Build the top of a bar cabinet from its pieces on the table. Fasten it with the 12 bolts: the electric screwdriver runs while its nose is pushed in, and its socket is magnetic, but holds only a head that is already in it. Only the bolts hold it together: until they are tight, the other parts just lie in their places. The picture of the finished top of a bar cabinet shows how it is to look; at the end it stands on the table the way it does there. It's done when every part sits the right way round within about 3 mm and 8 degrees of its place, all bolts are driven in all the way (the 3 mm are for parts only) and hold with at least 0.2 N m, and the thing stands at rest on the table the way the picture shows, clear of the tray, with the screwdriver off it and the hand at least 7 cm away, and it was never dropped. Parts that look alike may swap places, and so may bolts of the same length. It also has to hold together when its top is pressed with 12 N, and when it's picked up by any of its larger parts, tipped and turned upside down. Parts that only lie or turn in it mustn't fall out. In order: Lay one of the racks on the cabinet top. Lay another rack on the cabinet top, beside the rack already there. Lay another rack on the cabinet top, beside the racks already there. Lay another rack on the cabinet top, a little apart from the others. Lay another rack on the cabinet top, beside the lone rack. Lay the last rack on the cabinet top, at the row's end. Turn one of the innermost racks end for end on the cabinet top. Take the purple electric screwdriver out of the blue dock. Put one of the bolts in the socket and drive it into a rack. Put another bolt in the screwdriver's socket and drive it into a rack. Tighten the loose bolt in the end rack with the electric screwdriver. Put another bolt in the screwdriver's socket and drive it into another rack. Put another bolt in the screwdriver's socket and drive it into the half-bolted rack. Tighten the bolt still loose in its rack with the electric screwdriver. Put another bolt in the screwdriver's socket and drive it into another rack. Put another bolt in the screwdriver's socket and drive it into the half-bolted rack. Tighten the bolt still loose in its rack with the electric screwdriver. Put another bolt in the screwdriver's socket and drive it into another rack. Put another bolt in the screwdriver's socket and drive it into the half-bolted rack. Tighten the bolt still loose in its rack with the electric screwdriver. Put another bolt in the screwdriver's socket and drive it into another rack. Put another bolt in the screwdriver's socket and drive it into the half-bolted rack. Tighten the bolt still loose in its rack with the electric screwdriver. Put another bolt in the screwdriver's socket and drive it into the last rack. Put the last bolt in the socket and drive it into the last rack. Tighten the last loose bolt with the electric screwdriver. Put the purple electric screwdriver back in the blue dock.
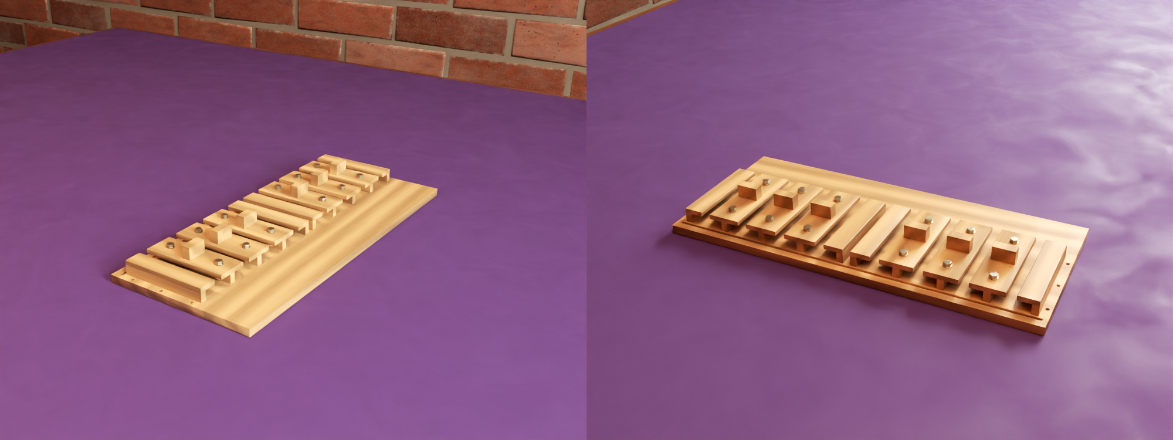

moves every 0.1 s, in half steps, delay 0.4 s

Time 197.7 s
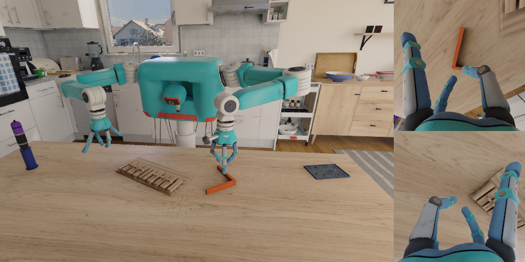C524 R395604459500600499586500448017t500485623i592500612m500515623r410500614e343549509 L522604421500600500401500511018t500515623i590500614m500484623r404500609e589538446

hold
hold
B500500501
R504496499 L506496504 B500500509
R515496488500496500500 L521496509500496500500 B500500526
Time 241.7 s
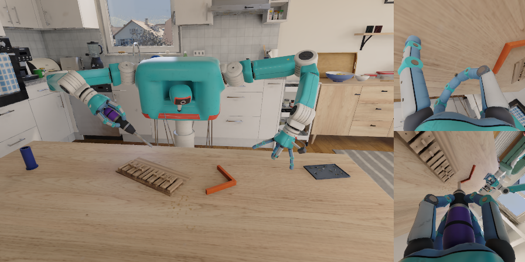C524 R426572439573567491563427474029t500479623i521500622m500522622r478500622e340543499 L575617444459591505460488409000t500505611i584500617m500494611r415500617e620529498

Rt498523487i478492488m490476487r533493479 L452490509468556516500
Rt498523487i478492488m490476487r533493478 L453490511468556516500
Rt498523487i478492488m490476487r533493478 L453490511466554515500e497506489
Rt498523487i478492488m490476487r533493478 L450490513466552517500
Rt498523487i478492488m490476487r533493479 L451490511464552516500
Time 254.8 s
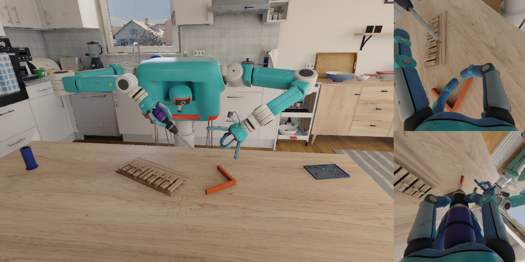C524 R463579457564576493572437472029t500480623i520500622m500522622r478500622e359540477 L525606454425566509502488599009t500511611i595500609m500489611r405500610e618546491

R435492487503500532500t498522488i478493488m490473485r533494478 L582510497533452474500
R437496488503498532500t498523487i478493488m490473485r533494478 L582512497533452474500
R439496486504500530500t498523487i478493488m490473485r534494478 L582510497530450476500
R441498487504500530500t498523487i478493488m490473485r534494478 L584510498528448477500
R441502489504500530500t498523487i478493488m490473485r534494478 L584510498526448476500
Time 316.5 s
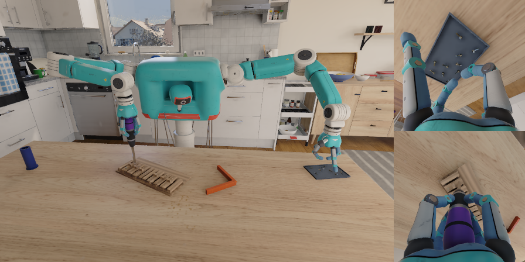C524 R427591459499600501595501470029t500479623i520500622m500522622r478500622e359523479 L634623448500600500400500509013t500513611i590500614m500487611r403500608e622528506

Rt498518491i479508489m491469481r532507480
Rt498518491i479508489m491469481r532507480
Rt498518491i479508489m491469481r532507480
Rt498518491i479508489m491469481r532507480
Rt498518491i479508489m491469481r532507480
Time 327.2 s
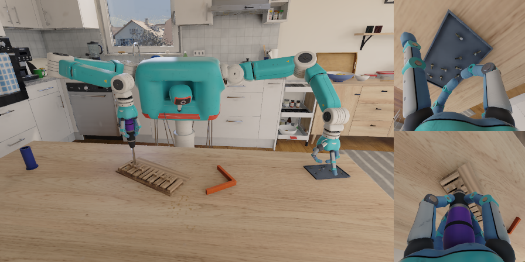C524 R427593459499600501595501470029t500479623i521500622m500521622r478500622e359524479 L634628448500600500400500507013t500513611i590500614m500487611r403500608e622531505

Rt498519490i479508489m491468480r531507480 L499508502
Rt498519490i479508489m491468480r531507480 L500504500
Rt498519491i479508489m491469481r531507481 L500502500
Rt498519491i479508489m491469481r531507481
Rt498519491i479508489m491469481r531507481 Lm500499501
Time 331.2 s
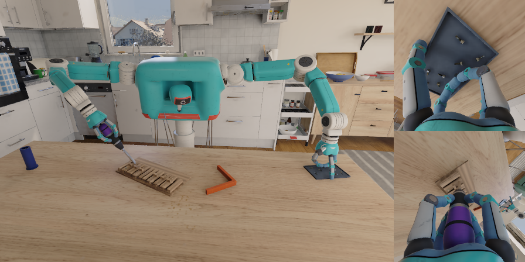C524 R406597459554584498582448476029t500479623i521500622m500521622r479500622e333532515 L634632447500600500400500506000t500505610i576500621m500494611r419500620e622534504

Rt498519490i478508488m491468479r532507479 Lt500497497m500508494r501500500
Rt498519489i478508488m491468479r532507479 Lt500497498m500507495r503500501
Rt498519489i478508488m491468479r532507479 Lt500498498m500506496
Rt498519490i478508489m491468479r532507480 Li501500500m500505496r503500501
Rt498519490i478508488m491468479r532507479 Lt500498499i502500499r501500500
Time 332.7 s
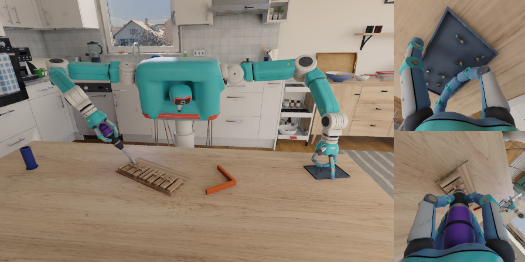C524 R406597459554584498582448476029t500479622i521500622m500521622r479500622e333532515 L634632448500600500400500506000t500505610i581500619m500494611r419500619e622534504

R510462488501502519500t498520490i478508488m491468479r532507479 L453468503501520511500i501500499r499500499
R530458477504502535500t498520490i478508488m491468479r532507480e530474434 L428476504501530517500i501500499
R549460469505504547500t498520490i478508488m491468479r532507480 L410484507500536521500
R559464461503506555500t498520490i478508489m492467479r532507480 L402486507498540522500t500499500
R563472462503506555500t498520489i478508488m492467478r532507479 L398486506495540524500
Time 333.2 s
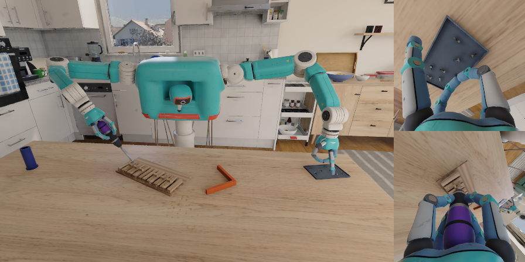C524 R404593459552586498583449475029t500479622i521500622m500521622r479500622e333530516 L631625448498600500400498509000t500505610i583500618m500494611r417500618e622529506

R550488471502504542500t498520490i478508489m491467479r532507480 L398486507495540526500
R533502480500504527500t498520490i478508488m491468479r532507479 L397486509493540525500
R512508493500502513500t498520490i478508488m491468479r532507479 L397484509491538524500
R504508501t498520490i478508488m491468479r532507479 L398482507491538524500
Rt498520490i478508488m491468479r533507479 L398484507489538524500
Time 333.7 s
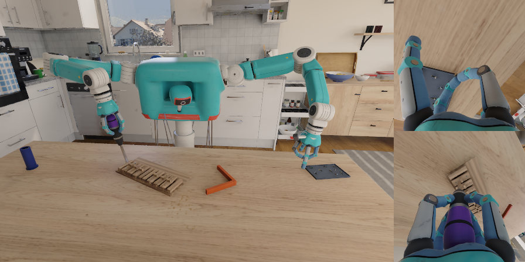C524 R416585451512599500595488471029t500479623i521500622m500521622r479500622e349523490 L607621449481598502410482541000t500505610i584500617m500494611r416500617e621526507

Rt498520490i478508488m491468479r533507479 L398486507486536525500
R499494502t498520489i478508488m491468479r532507479 L400486508486536525500
Rt498520490i478508488m491468479r532507480 L398486507484536527500
Rt498520489i478508488m491468479r532507479 L400486506482534526500
Rt498520489i478508488m491468479r532507479 L398486507480532525500e497540474
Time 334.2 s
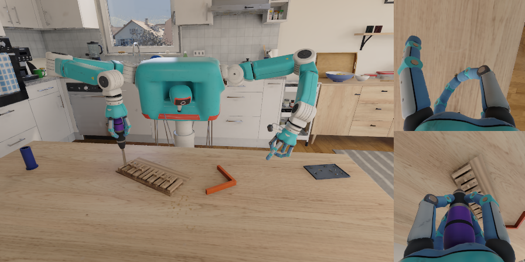C524 R420588448499600501595501470029t500479623i521500622m500521622r479500622e357523481 L579618451461592505437469571000t500505610i584500617m500494611r416500617e621528505

Rt498520489i478508488m491468479r532507479 L397484509480532525500
Rt498520489i478508488m491468479r532507479 L397484509478532527500
Rt498520490i478508488m491468480r532507480 L397488509478530527500
Rt498520490i478508488m491468480r532507480 L400484508476530526500
Rt498520489i478508488m491468479r532507479 L404486507474528526500
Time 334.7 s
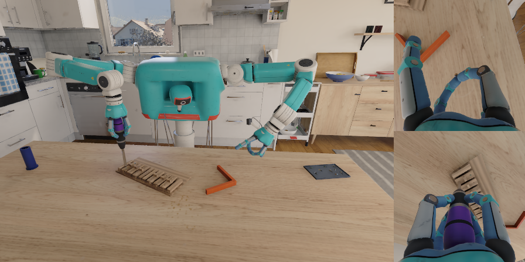C524 R420588448500600501595501470029t500479623i521500622m500521622r479500622e357522481 L551615452442581507471471591000t500505610i584500617m500494611r416500617e621538500

Rt498520489i478508488m491468479r532507479 L410488509476524524500
Rt498520489i478508488m491468479r532507479 L431488507482516518500e481542472
Rt498520489i478508488m491468479r532507479 L457490504488510511500
Rt498520489i478508488m491468479r532507479 L480494503
Rt498520489i478508488m491468479r532507479 L495494503498502501500
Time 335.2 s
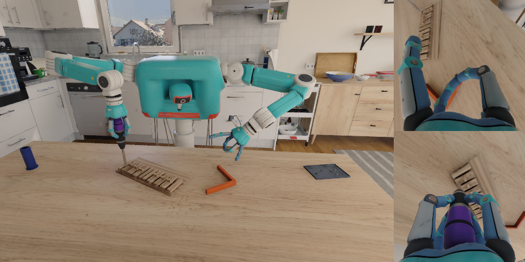C524 R420588448500600501595501470029t500479623i521500622m500521622r479500622e357522481 L523611454427567510503490599000t500505610i584500617m500494611r416500617e618555492

Rt498520490i478507488m491468480r532507480
Rt498520490i478507488m491468480r532507480
Rt498520489i478507488m491468479r532507479
Rt498520489i478507488m491468479r532507479
Rt498520489i478507488m491468479r532507479
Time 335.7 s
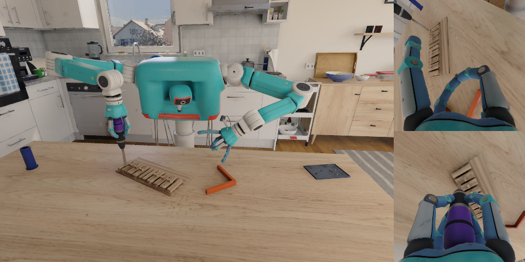C524 R420588448500600501595501470029t500479623i521500622m500521622r479500622e357523481 L513610455422561510513500599000t500505610i584500617m500494611r416500617e614561488

Rt498520489i478507488m491468479r532507479
Rt498520489i478507488m491468479r532507479
Rt498520490i478507488m491468480r532507480
Rt498520490i478507488m491468480r532506480
Rt498520489i478507488m491468479r532506479
Rt498520489i478507488m491468479r532506479
Rt498520489i478507488m491468479r532506479
Rt498520489i478507487m491468479r532506479
Rt498520490i478507488m491468480r532506480 Lm500504496
Rt498520490i478507488m491468480r532506480
Rt498520489i478507488m491468479r532506479
Rt498520489i478507488m491468479r532506479
R499496502t498520489i478507488m491468479r532506479
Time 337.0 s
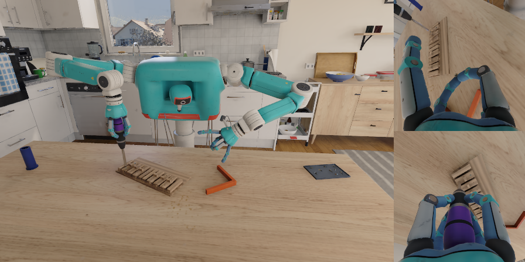C524 R420588448500600501595501470029t500479623i521500622m500521622r479500622e357523481 L513610455422561510513500599000t500505610i584500617m500494611r416500617e614561488

R500498500t498520490i478507488m491468480r532506480
R502500501t498520490i478507488m491468480r532506480
R501502502t498520490i478507488m491468480r532506480
R499504502t498520489i478507488m491468479r532506479
R499504502t498520489i478507488m491468479r532506479
R500502500t498520489i478507488m491468479r532506480
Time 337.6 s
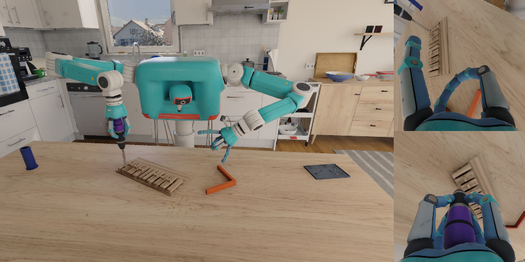C524 R420588448500600501595501470029t500479623i521500622m500521622r479500622e357523481 L513610455422561510513500599000t500505610i584500617m500494611r416500617e614561488

R502502501t498520489i478507488m491468479r532506480
R501504502t498520490i478507488m491468480r532506480
R499508502t498520490i478507488m491468480r532506480
R499508502t498520490i478507488m491468480r532506480
R499506502t498520489i478507488m491468480r532506480
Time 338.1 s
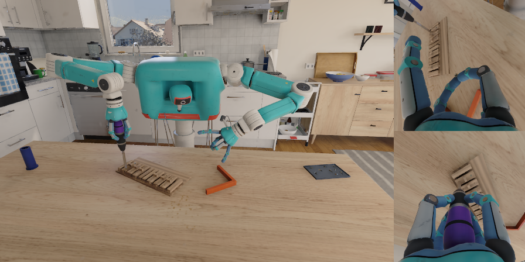C524 R420590448500600501595501470029t500479623i521500622m500521622r479500622e357524481 L513610455422561510513500599000t500505610i584500617m500494611r416500617e614561488

R499506502t498520489i478507488m491468480r532506480
R499508502t498520489i478507488m491469480r531506481
Rt498520490i478507488m491468480r531506481
Rt498520489i478507488m491468480r532506480
Rt498520489i478507488m491468480r532506480
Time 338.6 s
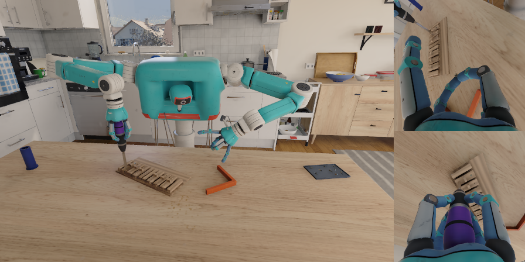C524 R420591448500600500595500470029t500479623i521500622m500521622r479500622e357525481 L513610455422561510513500599000t500505610i584500617m500494611r416500617e614561488

Rt498520489i478507488m491468480r532506480
Rt498520489i477507488m491468480r531506480
Rt498520489i477507488m491468480r531506480
Rt498520489i477507488m491468480r531506480
R499504504t498520489i478507488m491468480r532506480
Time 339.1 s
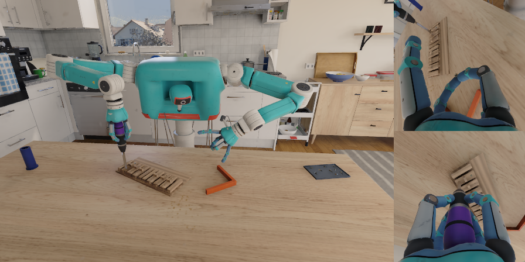C524 R420592448499600500595501470029t500479623i521500622m500521622r479500622e357525481 L513610455422561510513500599000t500505610i584500617m500494611r416500617e614561488

Rt498520489i478507488m491468480r532506480
R499504502t498520489i477507488m491468480r531506481
Rt498520489i477507488m491468480r531506481
R499504502t498520489i477507488m491468480r531506480
Rt498520489i477507488m491468480r532506480
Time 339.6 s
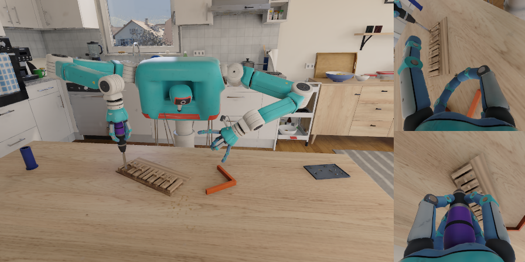C524 R420592448499600500595501470029t500479623i521500622m500521622r479500622e357525481 L513610455422561510513500599000t500505610i584500617m500494611r416500617e614561488

Rt498520489i477507488m491468480r532506480
R499504504t498520489i477507488m491468480r531506480
R499506504t498520489i477507488m491468480r531506481
Rt498520489i477507488m491468480r531506481
Rt498520489i477507487m491469480r531506480
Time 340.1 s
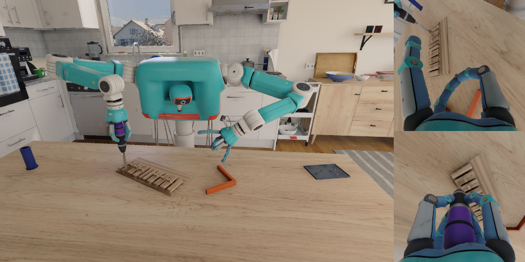C524 R420592448499600500595501470029t500479623i521500622m500521622r479500622e357525481 L513610455422561510513500599000t500505610i584500617m500494611r416500617e614561488

Rt498520489i477507487m491469480r532506480
Rt498520489i477507488m491468480r531506481
Rt498520489i478507488m491468480r531506481
R499504502t498520490i478507488m491467479r532506480
Rt498520489i478507488m491468480r532506480
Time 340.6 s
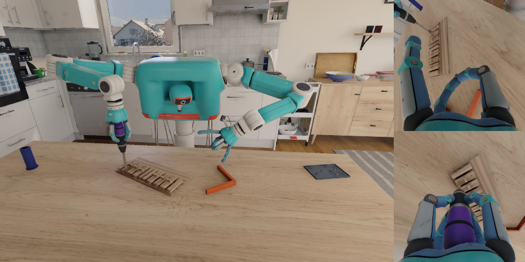C524 R420592448500600500595500470029t500479623i521500622m500521622r479500622e357525481 L513610455422561510513500599000t500505610i584500617m500494611r416500617e614561488

Rt498520489i477507488m491469481r531506481
Rt498520489i477507488m491469481r531506481
Rt498520489i477507488m491469480r531506481
Rt498520489i477507488m491468480r531506481
Rt498520489i477507488m491468480r531506481
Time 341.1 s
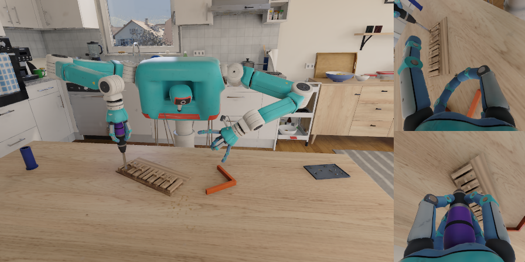C524 R420592448500600500595500470029t500479623i521500622m500521622r479500622e357525481 L513610455422561510513500599000t500505610i584500617m500494611r416500617e614561488

Rt498520490i477507488m491469481r531506481
Rt498520490i477507488m491469481r531506481
Rt498520490i477507488m491469481r531506481
Rt498520489i477507488m491468480r531506481
Rt498520489i477507488m491468480r531506481
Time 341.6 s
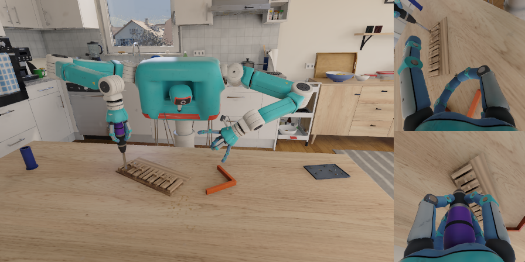C524 R420592448500600500595501470029t500479623i521500622m500521622r479500622e357525481 L513610455422561510513500599000t500505610i584500617m500494611r416500617e614561488

Rt498520489i477507488m491468480r531506481 Lm500505496
Rt499520489i477507488m491469480r531506481
Rt499520490i477507488m491469481r531506481
Rt499520489i477507488m491469480r531506481
Rt499520489i477507488m491468480r531506481
